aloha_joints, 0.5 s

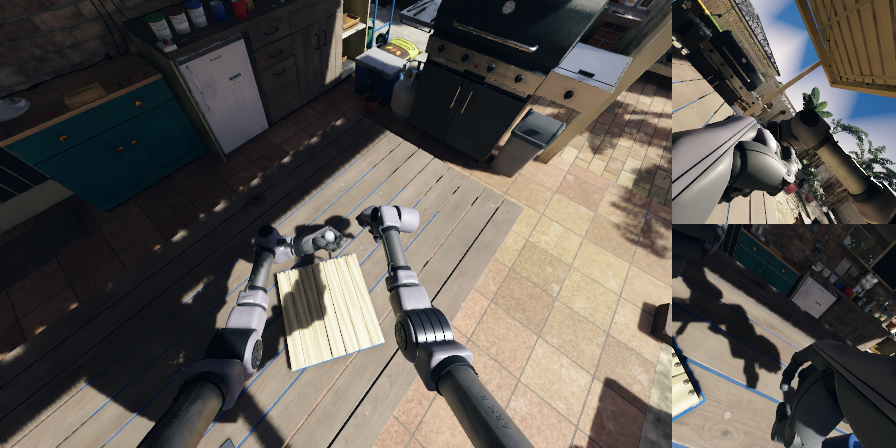R joints 38 -9 48 15 -56 -39, 658 -118 829, 0 1 -100, 80 61 0, 5, tips 15 32 108, 22 61 109, 5 44 74, -11 41 66, -27 37 59. L joints 31 -3 50 96 -85 -9, 515 -30 971, -55 -83 10, -84 54 -8, 0, tips 35 -63 103, 21 -37 69, 5 -36 68, -11 -33 63, -26 -33 57. Torso joints 602. Base. Head 0 60. Camera 227 0 1618, 50 0 -87, 0 -100 0
[0.541, -0.050, 0.881, 1.670, -1.489, -0.164, 0.00, 0.035, -0.063, 0.103, 0.021, -0.037, 0.069, 0.005, -0.036, 0.068, -0.011, -0.033, 0.063, -0.026, -0.033, 0.057, 0.672, -0.152, 0.830, 0.269, -0.972, -0.681, 0.06, 0.015, 0.032, 0.108, 0.022, 0.061, 0.109, 0.005, 0.044, 0.074, -0.011, 0.041, 0.066, -0.027, 0.037, 0.059, 0.602, 0.000, 0.000, 0.000, -0.002, 1.048]

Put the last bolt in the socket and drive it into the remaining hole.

[0.536, -0.051, 0.895, 1.664, -1.488, -0.156, 0.00, 0.034, -0.065, 0.102, 0.018, -0.045, 0.057, 0.010, -0.043, 0.058, -0.008, -0.045, 0.055, -0.025, -0.042, 0.049, 0.671, -0.151, 0.832, 0.269, -0.973, -0.680, 0.06, 0.015, 0.032, 0.108, 0.022, 0.060, 0.109, 0.005, 0.044, 0.073, -0.011, 0.041, 0.066, -0.027, 0.037, 0.059, 0.599, 0.000, 0.000, 0.000, -0.002, 1.048]
